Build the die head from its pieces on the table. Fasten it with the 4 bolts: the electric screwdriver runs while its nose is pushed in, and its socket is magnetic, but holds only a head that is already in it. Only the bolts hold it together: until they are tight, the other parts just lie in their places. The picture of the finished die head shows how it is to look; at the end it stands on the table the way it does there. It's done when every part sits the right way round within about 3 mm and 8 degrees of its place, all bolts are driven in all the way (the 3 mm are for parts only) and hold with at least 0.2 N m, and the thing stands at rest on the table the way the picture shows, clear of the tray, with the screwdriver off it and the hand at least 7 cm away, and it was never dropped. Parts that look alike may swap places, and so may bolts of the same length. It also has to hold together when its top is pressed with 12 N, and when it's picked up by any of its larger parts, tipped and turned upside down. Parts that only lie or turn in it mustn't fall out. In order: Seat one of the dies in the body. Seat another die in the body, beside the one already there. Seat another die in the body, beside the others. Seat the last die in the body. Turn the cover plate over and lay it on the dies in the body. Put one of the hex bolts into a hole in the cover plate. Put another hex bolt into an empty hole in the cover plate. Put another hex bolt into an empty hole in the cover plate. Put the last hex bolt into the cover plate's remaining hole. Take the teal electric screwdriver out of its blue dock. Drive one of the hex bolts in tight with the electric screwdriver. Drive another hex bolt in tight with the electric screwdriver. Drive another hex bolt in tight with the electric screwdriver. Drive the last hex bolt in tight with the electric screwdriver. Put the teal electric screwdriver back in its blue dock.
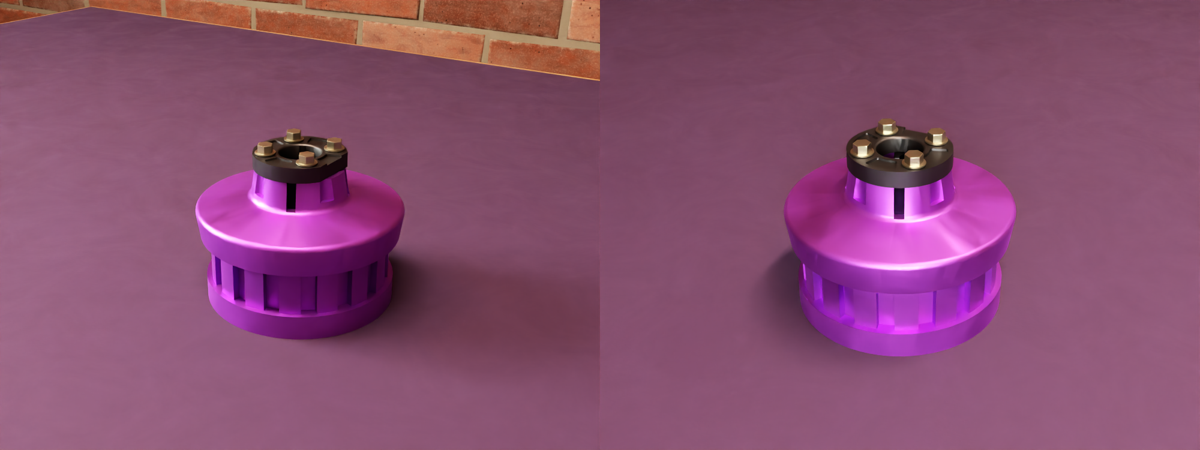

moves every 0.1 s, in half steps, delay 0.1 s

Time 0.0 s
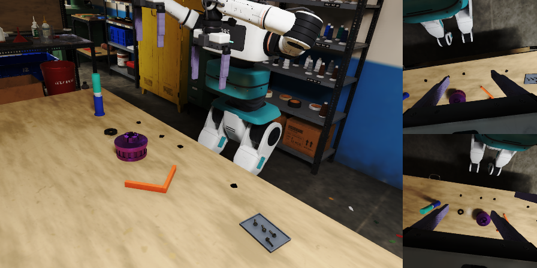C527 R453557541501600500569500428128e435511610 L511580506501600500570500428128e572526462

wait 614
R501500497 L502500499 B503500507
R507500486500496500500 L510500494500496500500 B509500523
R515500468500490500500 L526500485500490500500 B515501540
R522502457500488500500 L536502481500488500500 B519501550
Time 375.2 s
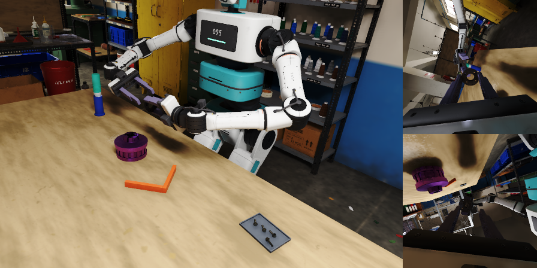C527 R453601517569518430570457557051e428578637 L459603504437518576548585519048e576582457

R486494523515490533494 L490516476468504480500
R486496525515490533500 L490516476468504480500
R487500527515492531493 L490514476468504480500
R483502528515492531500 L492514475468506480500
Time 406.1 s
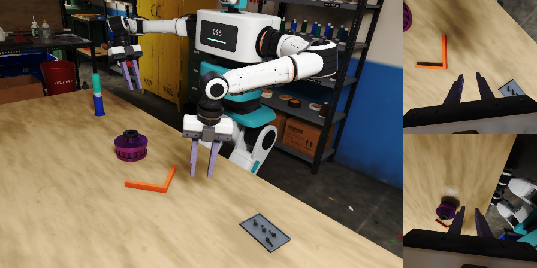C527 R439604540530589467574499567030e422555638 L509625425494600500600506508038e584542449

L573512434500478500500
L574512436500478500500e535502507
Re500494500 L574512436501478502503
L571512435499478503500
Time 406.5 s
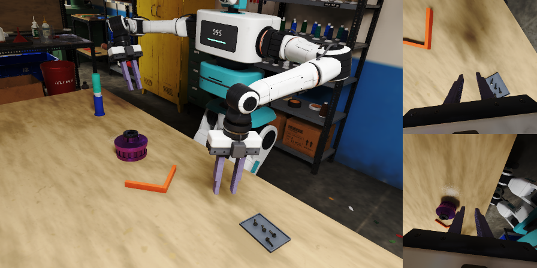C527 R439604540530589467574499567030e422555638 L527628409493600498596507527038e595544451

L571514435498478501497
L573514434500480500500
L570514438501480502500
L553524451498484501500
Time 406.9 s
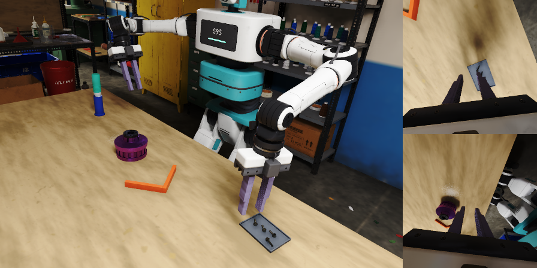C527 R439604540530589467574499567030e422554638 L544631394492600498590508542041e598546451

L535528464498490501500
L518528480498494501504
L506526493
L502516499499500498500
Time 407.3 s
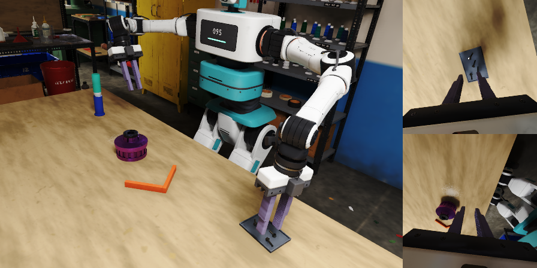C527 R439604540530589467574499567030e422554638 L550637387491600496587509549041e597549451

hold
hold
L500500500
hold
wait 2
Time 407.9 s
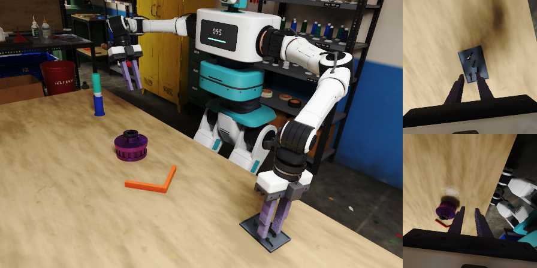C527 R439604540530589467574499567030e422554638 L551638387492600496587509548035e596549451

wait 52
L501502497500500500491
L503504492
L504504490500500500482
L504504490
L503508492
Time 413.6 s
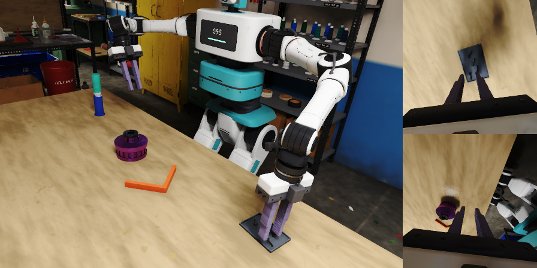C527 R439604540530589467574499567030e422554638 L551639386492600496587509548017e595550450

L501516497
L500522500
L500522500
L498516501
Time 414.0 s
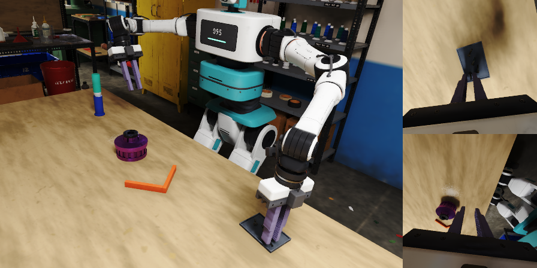C527 R439604540530589467574499567030e422554638 L552643385492600496587508548017e593552450

L496508506
L495502509
L494500511
L497500508
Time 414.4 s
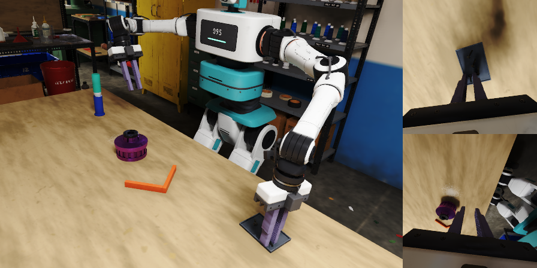C527 R439604540530589467574499567030e422554638 L551644386492600496587509548017e594552450

L500500504
hold
L500500500
L500500500500502500495
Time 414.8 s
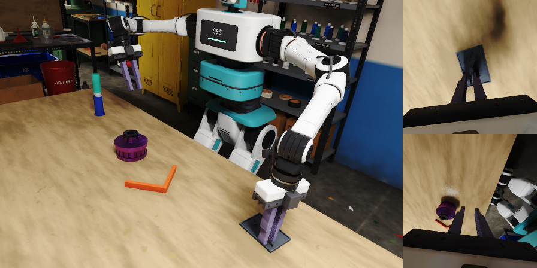C527 R439604540530589467574499567030e422554638 L550644387492600496587509548017e594552450

hold
hold
L500500500500500500505
hold
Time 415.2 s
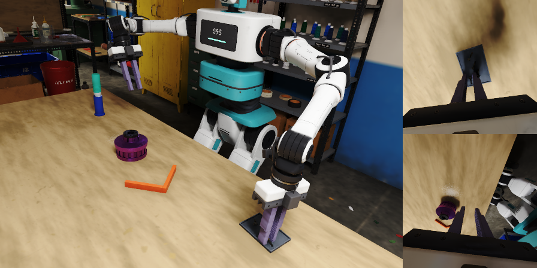C527 R439604540530589467574499567030e422554638 L550644387492600496588509548012e594552450

hold
L500500500500500500488
hold
hold
hold
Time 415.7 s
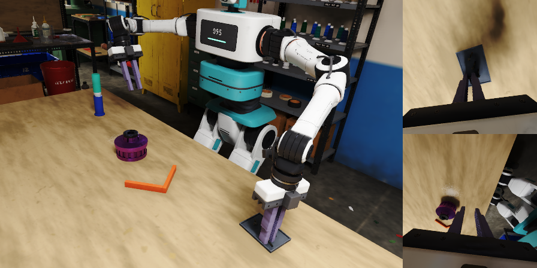C527 R439604540530589467574499567030e422554638 L550644387492600496588509548011e594552450

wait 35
L500488500501498502500
L497472503
L485458517506498504500
L466452533512498508500
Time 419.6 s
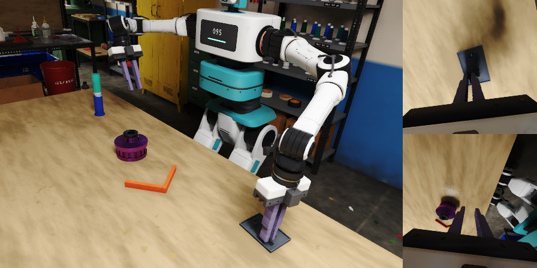C527 R439604540530589467574499567030e422554638 L550640388491600497587509549011e596550451

L448450547516496513500
L439448557519492516500
L433450564523492519500
L429454565523494519500
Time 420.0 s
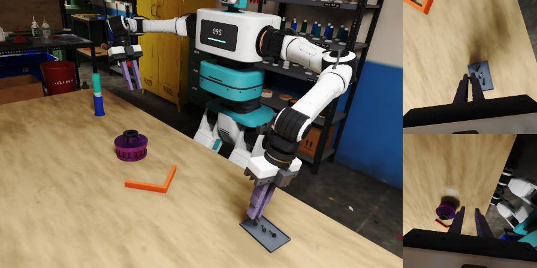C527 R439604540530589467574499567030e422554638 L538628399480598509583512554011e598547451

L425458565521494520500e500490500
L423462565523492519500
L424468567523492519500
L422476570523492519500
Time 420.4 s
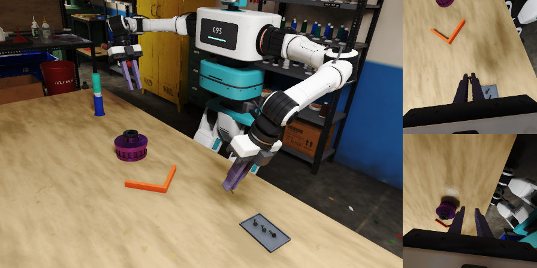C527 R439603540530589467574500567030e422553638 L523620411468592521579514560011e598546451

L421484571521492520500
L421492572521494520500
L422496570521494520500e488508496
L421494566521492520500
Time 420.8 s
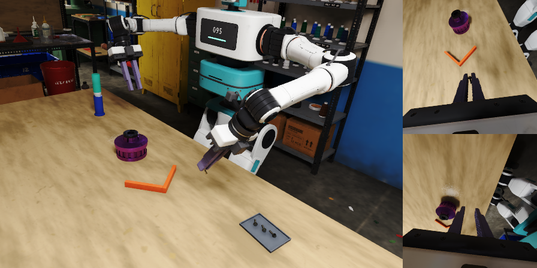C527 R439604540530589467574499567030e422553638 L506616427454582533573515566011e597548451

L423492565521492520500
L424494567520492518500
L424494567520492518500
L424492567521494520500
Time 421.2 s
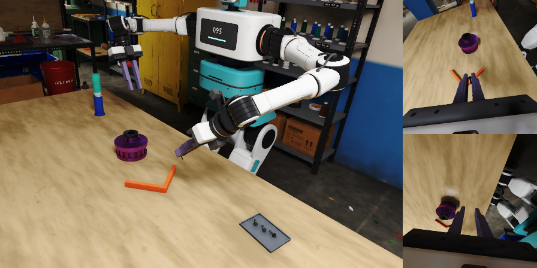C527 R439604540530589467574499567030e422553638 L486615444439567543567513573011e592552450

L424492567521492520500e475522497
L422492568521492520500
L423490565521492520500
L425490567520492518500
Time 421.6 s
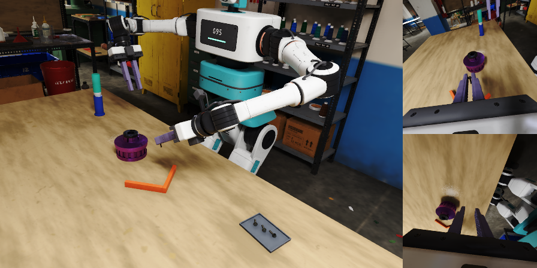C527 R439604540530589467574499567030e422554638 L469613459428550549561510579011e585559450

L425492567520492518500
L424494567521492520500
L425494565521492520500e456552513
L428494561520492518500
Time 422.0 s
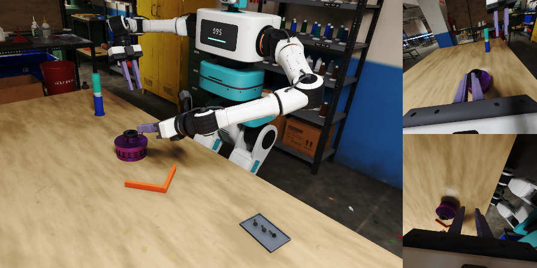C527 R439604540530589467574499567030e422554638 L452611474420531551555505583011e576569452

L440500550517494515500
L458510534511496511500
L475518519507496506500
L490526508
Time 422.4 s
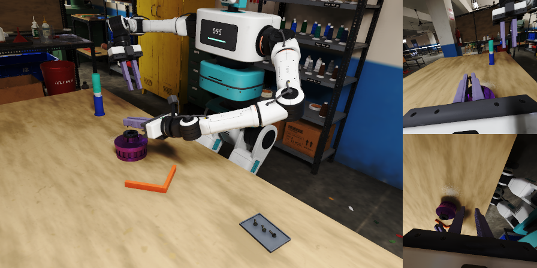C527 R439604540530589467574499567030e422554638 L440612483415517551551501586011e569580456

L499520503
hold
hold
L500500500
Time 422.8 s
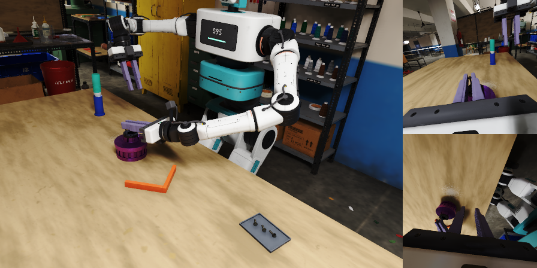C527 R439604540530589467574499567030e422554638 L439615484415516550551500586011e569581457

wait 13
L500502500498500501500
L499504498495500504500
L497504497495500504500
L497504499496500501500
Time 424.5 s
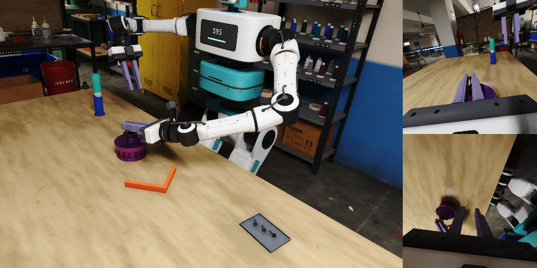C527 R439604540530589467574499567030e422554638 L439616483415516550551504586011e569582458

L499506498
L501508497
L500508500
L500506500
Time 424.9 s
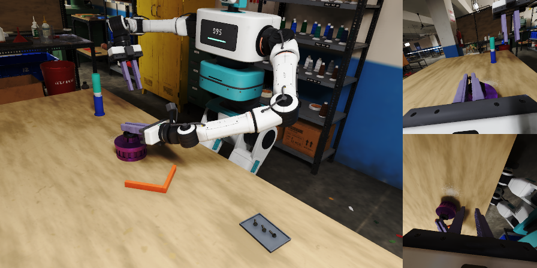C527 R439604540530589467574499567030e422554638 L439617483415516549551504586011e568583458

L500504500
L500504500
L500504500
hold
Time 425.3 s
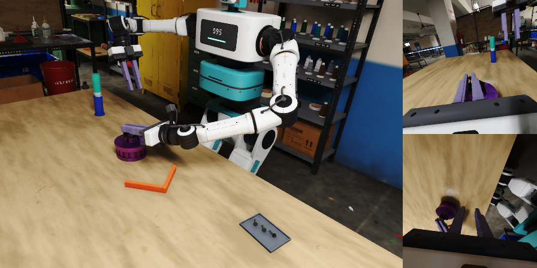C527 R439604540530589467574499567030e422554638 L439618483415516549551504586011e568583458

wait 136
L500502500
L500504500
L500506500
hold
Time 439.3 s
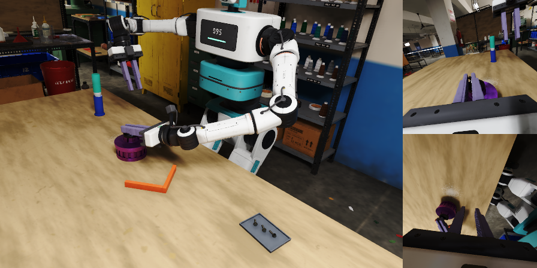C527 R439604540530589467574499567030e422554638 L439619483415516549551504586011e568584458

L500504500500500500515
L500504500500500500505
hold
hold
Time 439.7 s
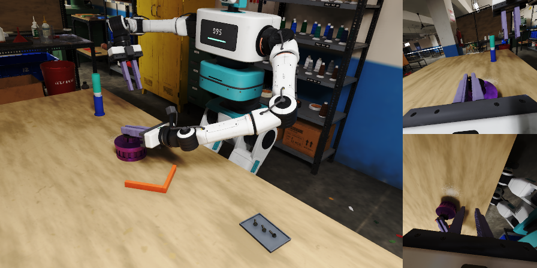C527 R439604540530589467574499567030e422554638 L439620483415516549551504586011e568584459

hold
hold
hold
hold
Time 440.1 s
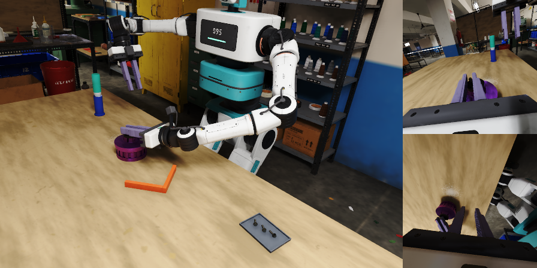C527 R439604540530589467574499567030e422554638 L439620483415516549551504586016e568584459

hold
L500492500
L500484500
L499482498
L499484498
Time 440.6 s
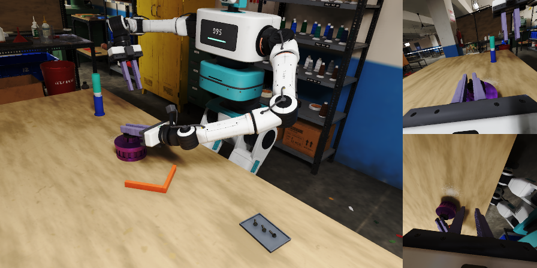C527 R439604540530589467574499567030e422554638 L439618483415516549551504586016e568583458

L502478499
L507468497501500497505
L521472483504498490500
L538486465510496481504
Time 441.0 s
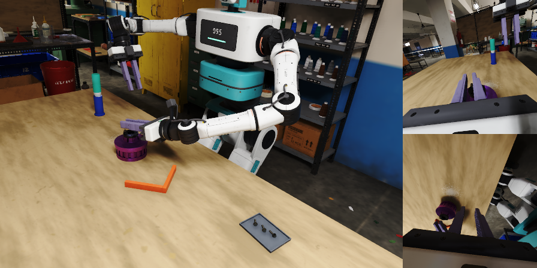C527 R439604540530589467574499567030e422554638 L440612482415518549551503586016e571578455

L557500449515494473500
L571512441519494467505e545438478
L578518436518492465500
L581518433517490463504
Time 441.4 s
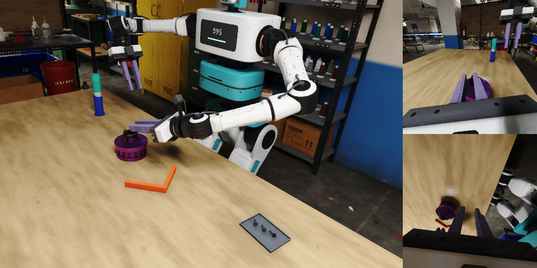C527 R439604540530589467574499567030e422554638 L454613471418530548544482588021e581565451

L580518431519486460500
L578518432518484458500
L579518434518482458500
L580518436516478459504e530454501
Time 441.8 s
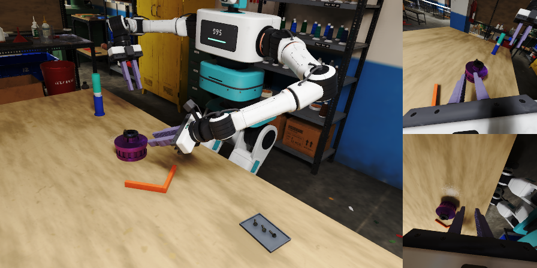C527 R439604540530589467574499567030e422554638 L472617455424548544525458588024e590555450

L579518438516474459500
L577518439516472459500
L577518439514470460500
L574514438512468461503
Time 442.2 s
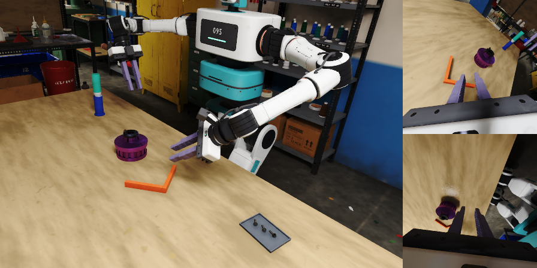C527 R439604540530589467574499567030e422554638 L490622441433565536491445583028e597547451

L573512441512466461500
L573514441511464463500
L571516441509462464500
L571518441509458464500
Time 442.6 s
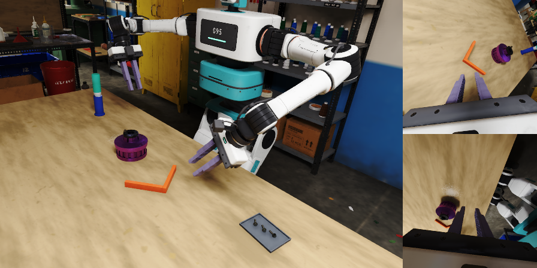C527 R439604540530589467574499567030e422554638 L508625428446580527454445570031e601543452

L568516443508458467500e510500504
L566514445507458469505
L567514447504456468500
L566510445503454469500e503498501
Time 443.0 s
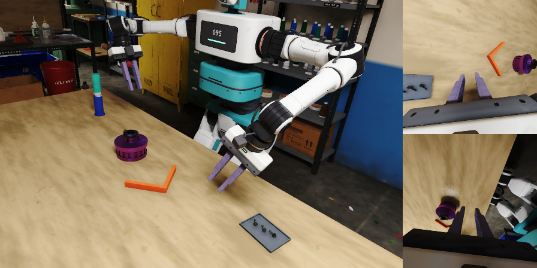C527 R439604540530589467574499567030e422555638 L522628417458589518426455550031e603543453

Re500494500 L568512445503454471500
L570512444502452473505e495500498
Re501496502 L568510443500450474497e495508498
L569510446500450472500
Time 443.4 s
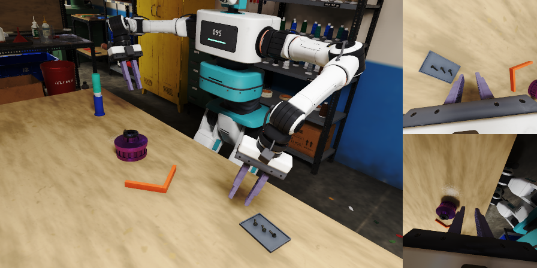C527 R439604540530589467574499567030e422555638 L539631404476597507404476512036e602543453

L569510446499450475500
L565510448497450475507
L555516459497458477500
L540524471498470484500e480516493
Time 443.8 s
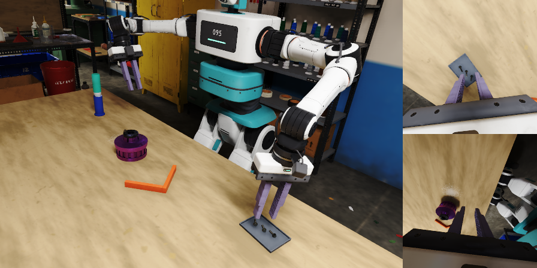C527 R439604540530589467574499567030e422554638 L553632394492600501403492479033e599543452

L524528484498482490500
L510528494499492496500
L501518497
L500508500
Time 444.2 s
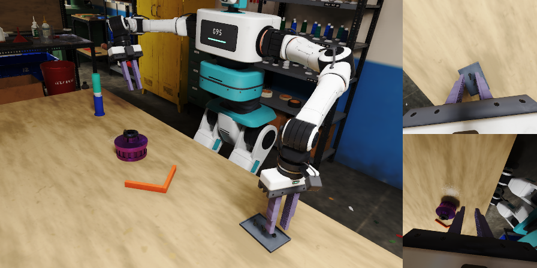C527 R439604540530589467574499567030e422553638 L559638390500600500407500463033e595546450

hold
hold
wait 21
L500500500500500500487
L501504497
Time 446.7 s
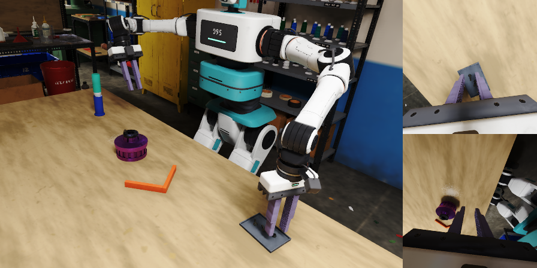C527 R439604540530589467574499567030e422554638 L559639390500600499407500464033e595546450

L502512495500502500486
L502518495
L501520497
L502518499
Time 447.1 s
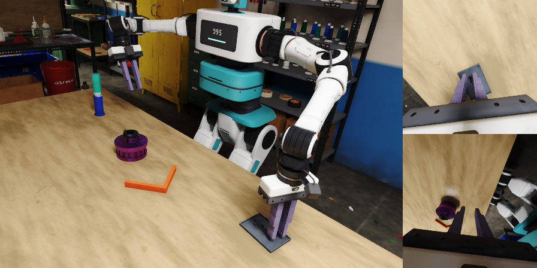C527 R439604540530589467574499567030e422554638 L559642389500600499407500464019e594548450

L502516499
L499510498
L497504499500500500503
L500502500
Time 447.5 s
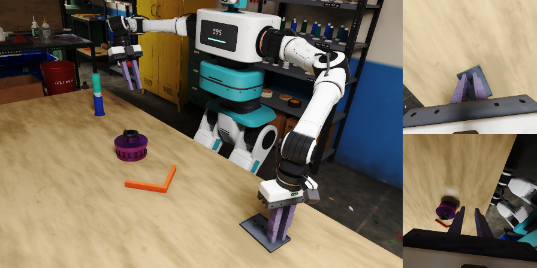C527 R439604540530589467574499567030e422554638 L560644389500600499407500464019e593549450

hold
L502500499500500500494
hold
hold
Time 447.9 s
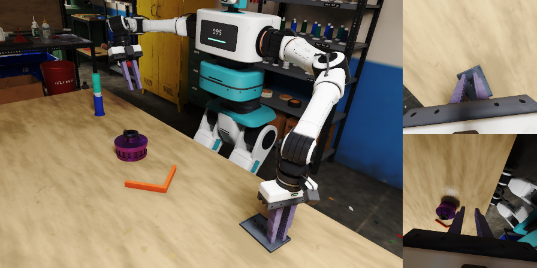C527 R439604540530589467574499567030e422554638 L560645389500600499407500464020e593549450

hold
L500500500500500500488
hold
hold
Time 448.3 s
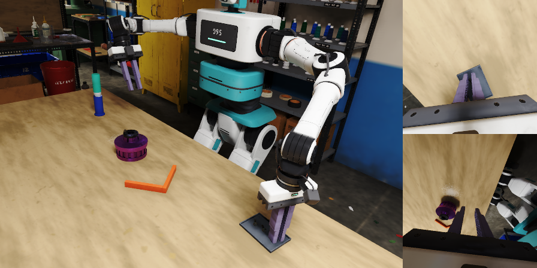C527 R439604540530589467574499567030e422554638 L560645389500600499407500464011e593549450

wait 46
L498494501
L497476503498502501500
L493458509497506503500
L475446519493514509500
L460440529487522516500
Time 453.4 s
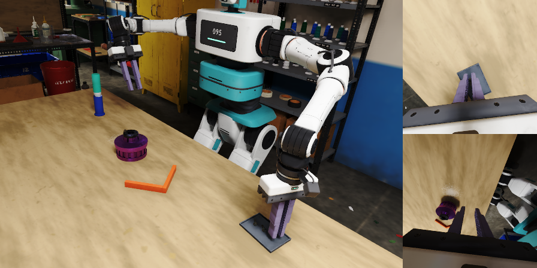C527 R439604540530589467574499567030e422554638 L559640390499600498406498466011e596547451

L448432536485530521500
L441428541482534525500
L439428546482536525500
L438428549482536525500
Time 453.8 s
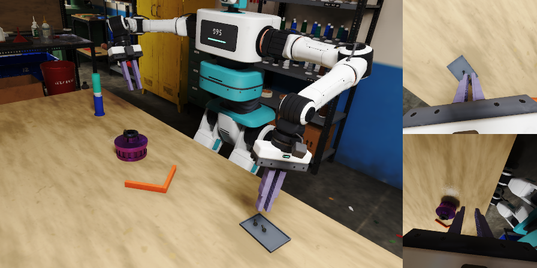C527 R439604540530589467574499567030e422554638 L546623398480597486403478492011e615544458

L438426549482536525500
L436428549482536525500
L433438553482536525500
L431454558483536526500
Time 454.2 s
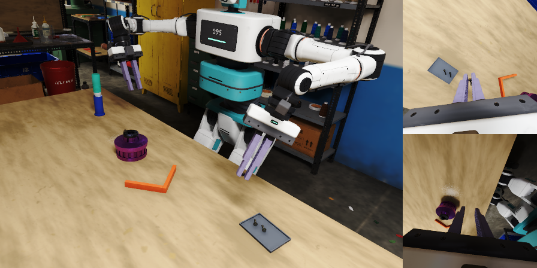C527 R439604540530589467574499567030e422554638 L532607409458588480410463523011e623546463

L424474563481536527500
L417488568480536525500
L416494570482536525500
L417496572482536525500
